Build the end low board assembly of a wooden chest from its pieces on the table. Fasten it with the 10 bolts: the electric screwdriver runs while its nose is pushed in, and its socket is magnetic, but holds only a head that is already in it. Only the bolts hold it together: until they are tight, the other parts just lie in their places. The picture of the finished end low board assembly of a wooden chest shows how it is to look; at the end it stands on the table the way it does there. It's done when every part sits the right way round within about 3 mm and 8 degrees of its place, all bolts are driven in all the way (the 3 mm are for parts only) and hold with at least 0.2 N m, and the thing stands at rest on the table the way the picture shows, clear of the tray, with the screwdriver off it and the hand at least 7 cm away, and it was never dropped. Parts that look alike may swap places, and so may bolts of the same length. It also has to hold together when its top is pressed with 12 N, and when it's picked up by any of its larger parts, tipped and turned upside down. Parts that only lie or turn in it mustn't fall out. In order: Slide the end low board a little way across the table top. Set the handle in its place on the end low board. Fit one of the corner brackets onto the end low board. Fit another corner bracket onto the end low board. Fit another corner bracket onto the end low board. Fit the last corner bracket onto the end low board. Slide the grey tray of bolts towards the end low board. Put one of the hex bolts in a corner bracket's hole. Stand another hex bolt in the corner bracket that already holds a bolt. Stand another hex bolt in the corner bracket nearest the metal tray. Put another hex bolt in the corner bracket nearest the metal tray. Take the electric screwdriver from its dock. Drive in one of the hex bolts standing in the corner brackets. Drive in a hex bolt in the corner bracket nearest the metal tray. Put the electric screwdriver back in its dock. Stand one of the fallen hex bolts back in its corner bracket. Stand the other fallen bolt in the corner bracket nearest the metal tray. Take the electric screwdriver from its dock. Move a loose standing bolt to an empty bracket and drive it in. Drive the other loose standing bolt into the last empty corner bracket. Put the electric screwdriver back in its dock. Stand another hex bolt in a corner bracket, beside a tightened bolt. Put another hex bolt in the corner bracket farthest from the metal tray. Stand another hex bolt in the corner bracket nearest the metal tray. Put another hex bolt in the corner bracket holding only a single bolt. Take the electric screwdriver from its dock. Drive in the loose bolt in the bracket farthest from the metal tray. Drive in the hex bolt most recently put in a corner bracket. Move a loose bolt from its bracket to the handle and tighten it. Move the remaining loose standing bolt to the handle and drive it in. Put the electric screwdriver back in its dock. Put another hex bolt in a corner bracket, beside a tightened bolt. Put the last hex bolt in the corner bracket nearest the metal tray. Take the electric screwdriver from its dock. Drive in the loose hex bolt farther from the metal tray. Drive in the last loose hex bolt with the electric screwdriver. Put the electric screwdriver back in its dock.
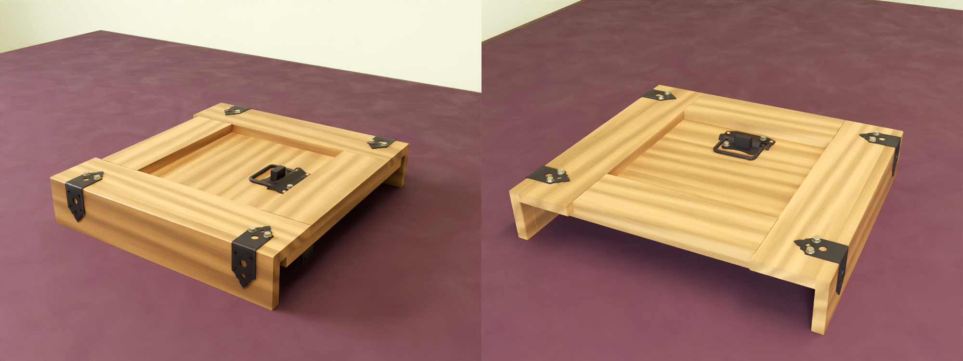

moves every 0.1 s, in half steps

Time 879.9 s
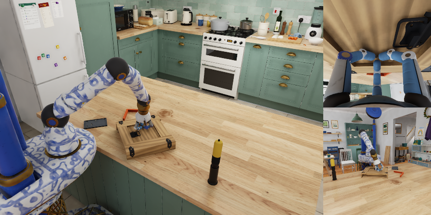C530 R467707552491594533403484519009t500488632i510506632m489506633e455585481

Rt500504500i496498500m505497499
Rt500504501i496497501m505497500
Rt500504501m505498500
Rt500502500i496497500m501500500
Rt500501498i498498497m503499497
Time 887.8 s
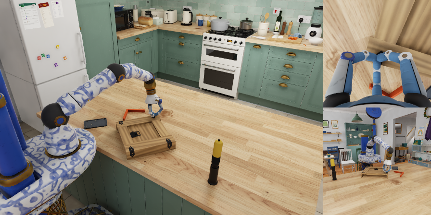C530 R486704576513598484402511485000t500491632i506504632m493503632e444606523

hold
R499500499
hold
hold
R500502500
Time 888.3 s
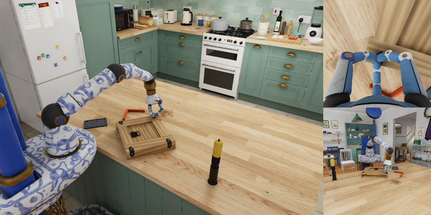C530 R486704575513598484402511485000t500491632i506504632m493503632e444606523

hold
R500502500
hold
R501502501i498498499
hold
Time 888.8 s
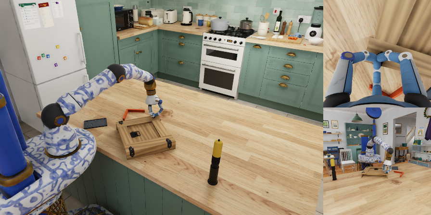C530 R486705576513598484402510485000t500492632i506504632m493503632e444607523

R500498500
hold
hold
hold
hold
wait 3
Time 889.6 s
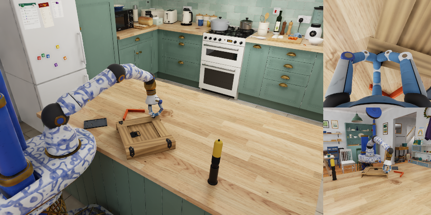C530 R486704576513598484402511485000t500492632i506504632m493503632e444607523

R500502500
hold
hold
R499500501
R500502500
